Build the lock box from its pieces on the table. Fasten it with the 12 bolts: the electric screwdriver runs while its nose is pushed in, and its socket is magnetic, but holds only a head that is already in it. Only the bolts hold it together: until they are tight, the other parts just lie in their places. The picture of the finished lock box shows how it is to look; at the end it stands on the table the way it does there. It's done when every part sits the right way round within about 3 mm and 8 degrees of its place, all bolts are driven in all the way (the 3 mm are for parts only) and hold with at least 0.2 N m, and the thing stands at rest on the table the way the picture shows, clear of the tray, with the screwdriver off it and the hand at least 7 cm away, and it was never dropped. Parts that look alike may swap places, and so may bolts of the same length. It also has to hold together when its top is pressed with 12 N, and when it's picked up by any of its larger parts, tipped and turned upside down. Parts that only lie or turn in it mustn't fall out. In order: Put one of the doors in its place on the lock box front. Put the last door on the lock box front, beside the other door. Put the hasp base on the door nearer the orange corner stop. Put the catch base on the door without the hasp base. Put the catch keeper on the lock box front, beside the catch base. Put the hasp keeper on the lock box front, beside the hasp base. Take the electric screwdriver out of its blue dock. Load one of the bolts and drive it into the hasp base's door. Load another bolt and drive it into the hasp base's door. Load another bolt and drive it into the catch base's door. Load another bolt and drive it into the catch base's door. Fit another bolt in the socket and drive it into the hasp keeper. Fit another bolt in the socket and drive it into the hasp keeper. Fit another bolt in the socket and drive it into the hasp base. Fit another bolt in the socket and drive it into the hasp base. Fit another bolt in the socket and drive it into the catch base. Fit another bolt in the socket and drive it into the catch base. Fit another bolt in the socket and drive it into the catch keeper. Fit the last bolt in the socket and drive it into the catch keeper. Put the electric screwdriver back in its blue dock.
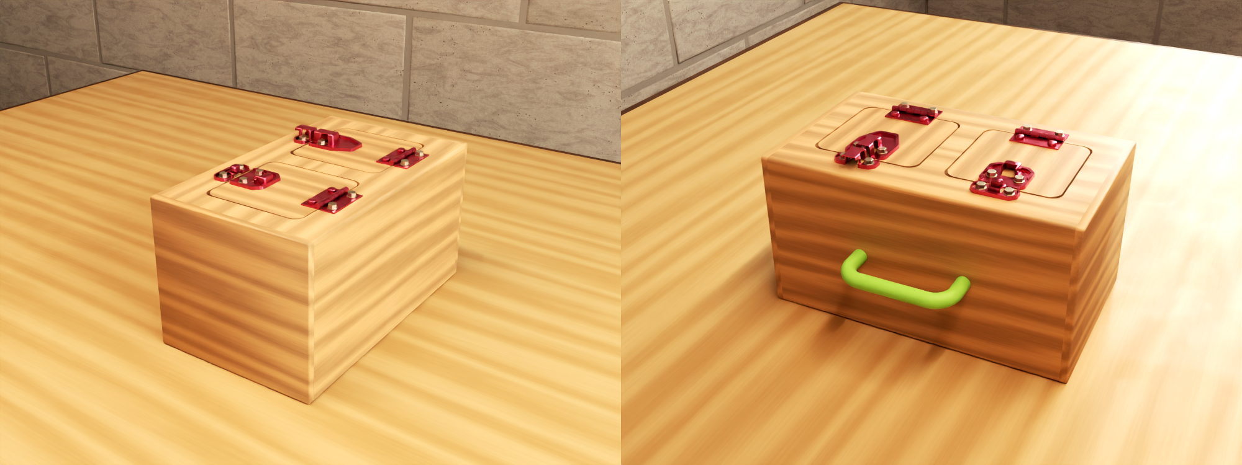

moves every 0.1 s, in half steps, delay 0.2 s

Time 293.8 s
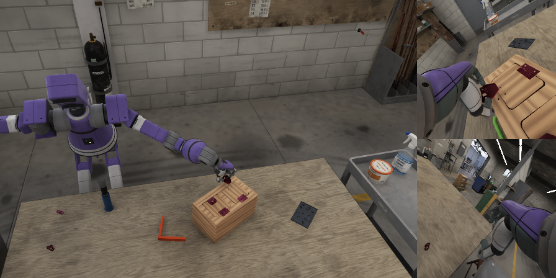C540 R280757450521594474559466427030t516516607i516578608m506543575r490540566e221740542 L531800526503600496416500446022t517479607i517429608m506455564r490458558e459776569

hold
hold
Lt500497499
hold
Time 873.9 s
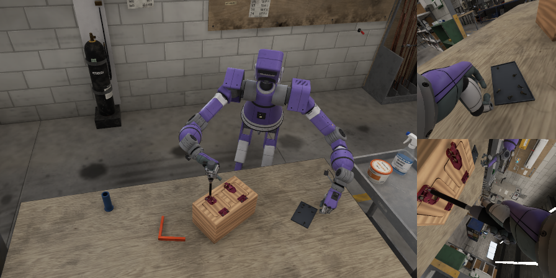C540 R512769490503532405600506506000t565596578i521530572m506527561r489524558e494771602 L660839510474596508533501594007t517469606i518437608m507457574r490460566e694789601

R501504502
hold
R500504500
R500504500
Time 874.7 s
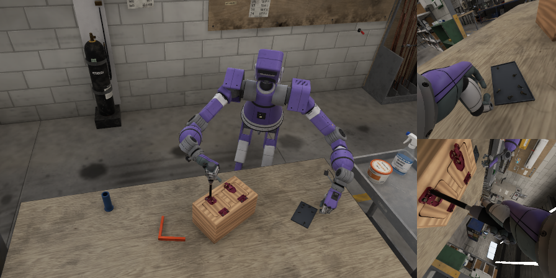C540 R512772491503532405600506506000t565596578i521530572m506527561r489524558e494772602 L660839510474596508533501594007t517469606i518437608m507457574r490460566e694789601

R500498500
hold
hold
R501498502
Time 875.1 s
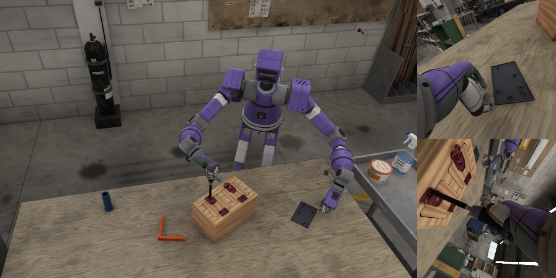C540 R512772491503532405600506506000t565596578i521530572m506527561r489524557e494772602 L660839510474596508533501594007t517469606i518437608m507457574r490460566e694789601

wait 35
R502500499
hold
R502502499
R501502502
hold
R499502503
R496502502500500500500
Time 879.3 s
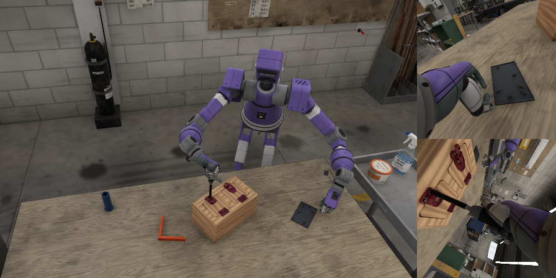C540 R513772491503532405600507506000t565596578i521530572m506527561r489524557e494773602 L660839510474596508533501594007t517469606i518437608m507457574r490460566e694789601

R496502500
R498502496
R500500496
R503500496
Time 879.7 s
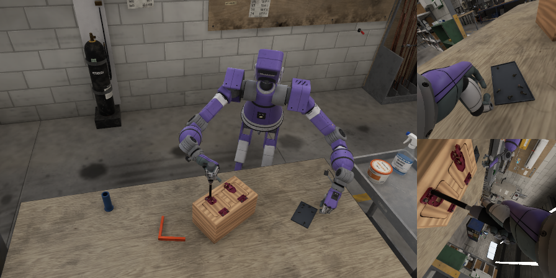C540 R512772491503532405600506506000t564596578i521530572m506527561r489524557e494772602 L660839510474596508533501594007t517469606i518437608m507457574r490460566e694789601

R504500498
R505498502
R504498503
R500498504
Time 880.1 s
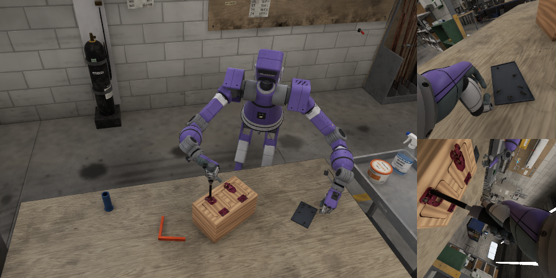C540 R513772490503533406600507506000t565596578i521530572m506527561r489524557e494772602 L660839510474596508533501594007t517469606i518437608m507457574r490460566e694789601

R497498504
R495498503
R496500500
R496500495
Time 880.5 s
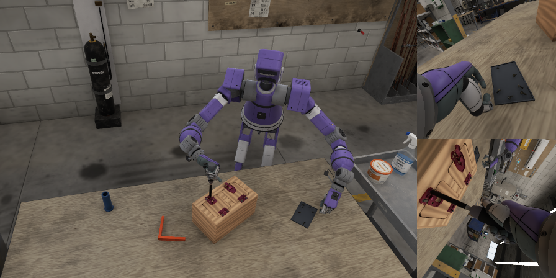C540 R512772491503532405600507506000t565596578i521530572m506527561r489524557e494773603 L660839510474596508533501594007t517469606i518437608m507457574r490460566e694789601

hold
R502500499
hold
R503500501
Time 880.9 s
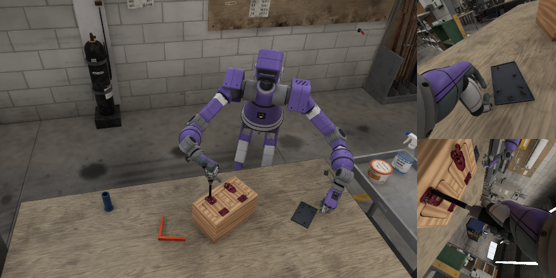C540 R512772490503532405600506506000t565596578i521530572m506527561r489524557e494772602 L660839510474596508533501594007t517469606i518437608m507457574r490460566e694789601

hold
hold
hold
Re542532481
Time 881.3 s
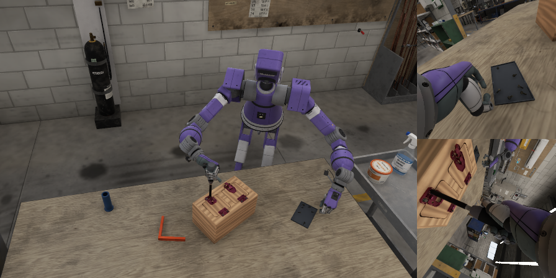C540 R512772490503532405600507506000t565596578i521530572m506527561r489524557e494773602 L660839510474596508533501594007t517469606i518437608m507457574r490460566e694789601

hold
hold
hold
hold
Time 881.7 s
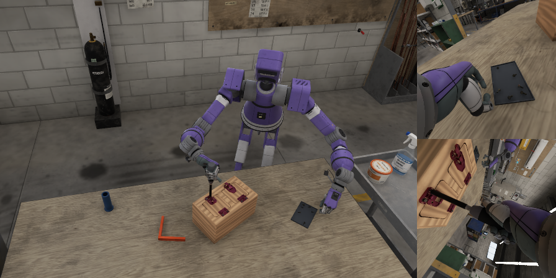C540 R512772490504532405600507506000t565596578i521530572m506527561r489524557e499777600 L660839510474596508533501594007t517469606i518437608m507457574r490460566e694789601

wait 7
R500504500
R500506500
R500508500
hold
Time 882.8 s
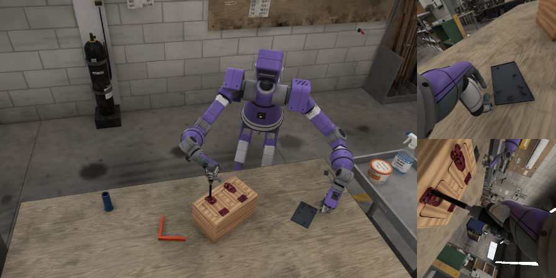C540 R512772491503532405600507506000t565596578i521530572m506527561r489524557e499777600 L660839510474596508533501594007t517469606i518437608m507457574r490460566e694789601

R500508500498500501500
R500510500
hold
hold
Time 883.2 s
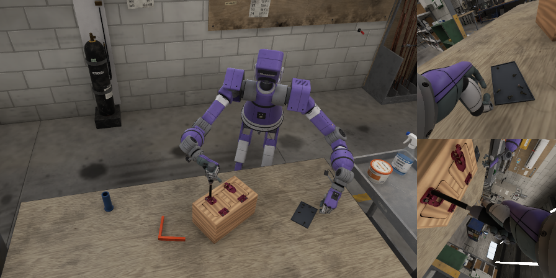C540 R512772491503532405600507506000t565596578i521530572m506527561r489524557e500777600 L660839510474596508533501594007t517469606i518437608m507457574r490460566e694789601

R499510498
hold
hold
hold
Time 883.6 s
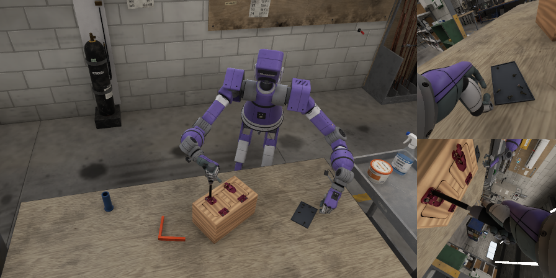C540 R512773490503532405600507506000t564596578i521530572m506527561r489524557e500777600 L660839510474596508533501594007t517469606i518437608m507457574r490460566e694789601

hold
R500510500
hold
hold
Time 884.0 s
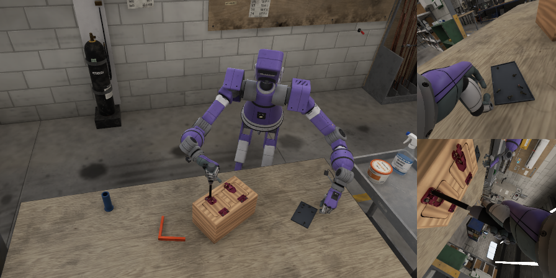C540 R512773491503532405600507506000t564596578i521530572m506527561r489524557e500777600 L660839510474596508533501594007t517469606i518437608m507457574r490460566e694789601

R499510498
hold
hold
hold
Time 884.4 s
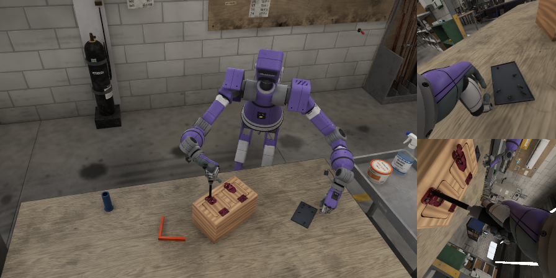C540 R512773490503532405600507506000t564596578i521530572m506527561r489524557e500777600 L660839510474596508533501594007t517469606i518437608m507457574r490460566e694789601

hold
R500510500
hold
hold
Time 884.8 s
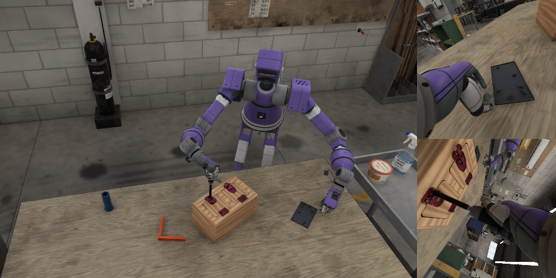C540 R512773490503532405600507506000t564596578i521530572m506527561r489524557e500777600 L660839510474596508533501594007t517469606i518437608m507457574r490460566e694789601

hold
hold
hold
hold
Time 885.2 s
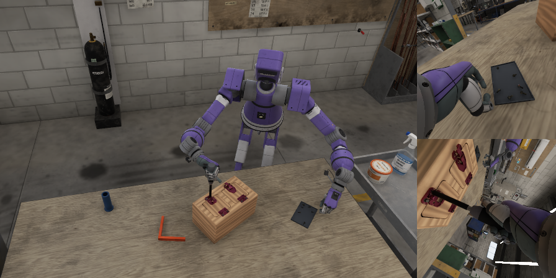C540 R512773490503532405600507506000t564596578i521530572m506527561r489524557e500777600 L660839510474596508533501594007t517469606i518437608m507457574r490460566e694789601

R500512500
hold
R499510498
hold
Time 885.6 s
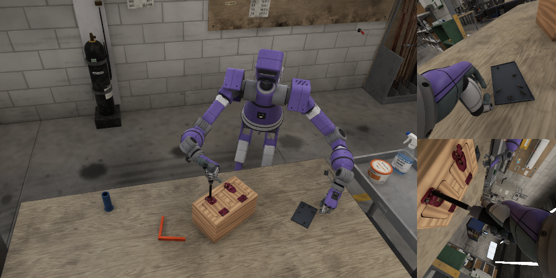C540 R512773491503532405600507506000t564596578i521530572m506527561r489524557e500777600 L660839510474596508533501594007t517469606i518437608m507457574r490460566e694789601

hold
R500510500
hold
hold
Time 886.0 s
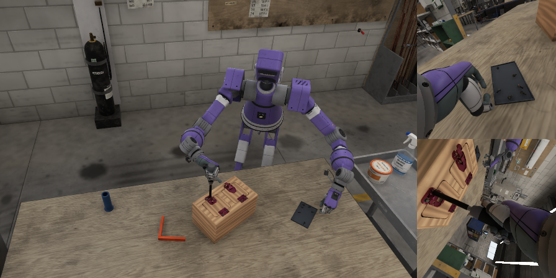C540 R512773490503532405600507506000t564596578i521530572m506527561r489524557e500777600 L660839510474596508533501594007t517469606i518437608m507457574r490460566e694789601

Re529520491
hold
hold
hold
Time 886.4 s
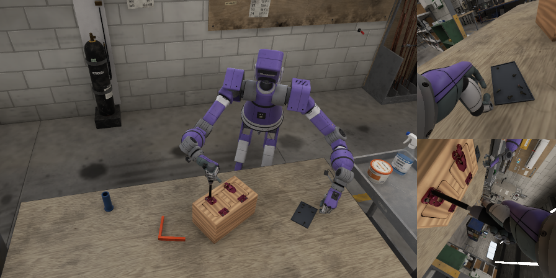C540 R512773490503532405600507506000t565596578i521530572m506527561r489524557e503779599 L660839510474596508533501594007t517469606i518437608m507457574r490460566e694789601

hold
hold
hold
hold
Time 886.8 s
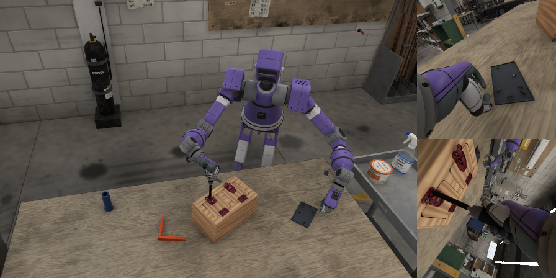C540 R512773490503532405600507506000t565596578i521530572m506527561r489524557e503779599 L660839510474596508533501594007t517469606i518437608m507457574r490460566e694789601

hold
R497508499
R500504500
R500502500
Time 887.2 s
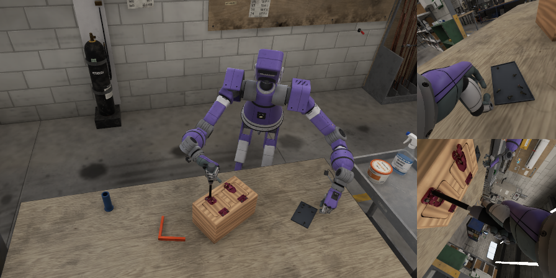C540 R512773490503532405600507506000t565596578i521530572m506527561r489524557e503779599 L660839510474596508533501594007t517469606i518437608m507457574r490460566e694789601

hold
R498504501
R498502501
R500502500502500499500
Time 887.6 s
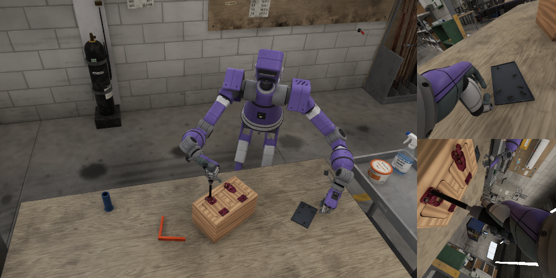C540 R512772491503532405600507506000t565596578i521530572m506527561r489524557e503779599 L660839510474596508533501594007t517469606i518437608m507457574r490460566e694789601

R500502500
R500502500
R500500500
hold
hold
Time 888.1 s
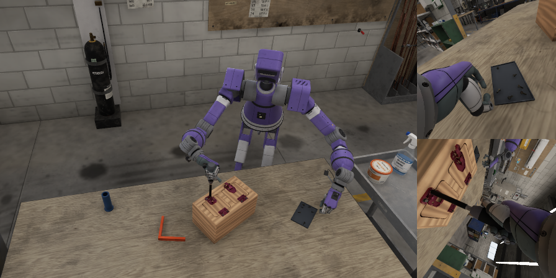C540 R512772491503532405600507506000t565596578i521530572m506527561r489524557e503778598 L660839510474596508533501594007t517469606i518437608m507457574r490460566e694789601

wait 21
R499500498
R501500497
hold
R502500499
R501500502
hold
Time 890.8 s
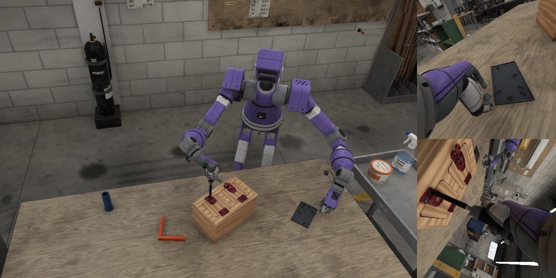C540 R512772490503533406600507506000t565596578i521530572m506527561r489524557e503778598 L660839510474596508533501594007t517469606i518437608m507457574r490460566e694789601

R498500501
R496500502
R497500499
R498500496
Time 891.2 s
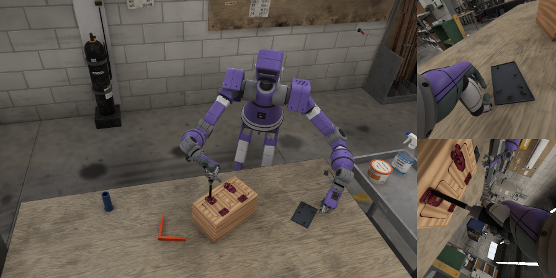C540 R512772491503532405600507506000t565596578i521530572m506527561r489524557e503778598 L660839510474596508533501594007t517469606i518437608m507457574r490460566e694789601

R500500496
R503500496
R504500498
R505500502
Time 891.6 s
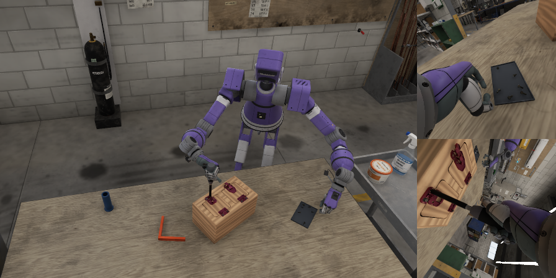C540 R512772490503533406600506506000t565596578i521530572m506527561r489524557e503778598 L660839510474596508533501594007t517469606i518437608m507457574r490460566e694789601

R504500503
R500500504
R497500504
R494500501
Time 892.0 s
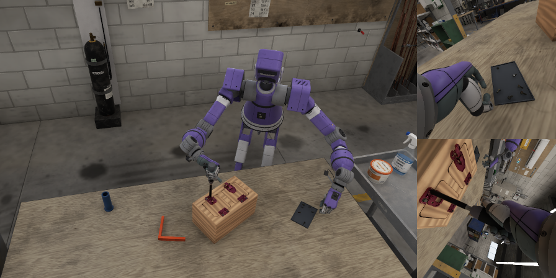C540 R513772491503532405600507506000t565596578i521530572m506527561r489524557e503778598 L660839510474596508533501594007t517469606i518437608m507457574r490460566e694789601

R495500498
R496500495
R500500496
R502500499
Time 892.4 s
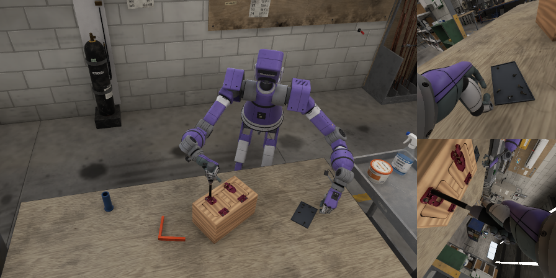C540 R512772490503533406600506506000t565596578i521530572m506527561r489524557e503778598 L660839510474596508533501594007t517469606i518437608m507457574r490460566e694789601

R503500501
hold
hold
hold
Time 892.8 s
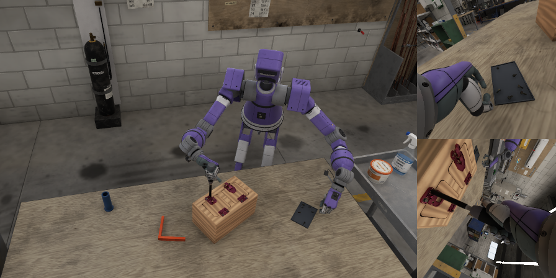C540 R512772490503533406600506506000t565596578i521530572m506527561r489524557e503778598 L660839510474596508533501594007t517469606i518437608m507457574r490460566e694789601

Re510504498
hold
hold
hold
hold
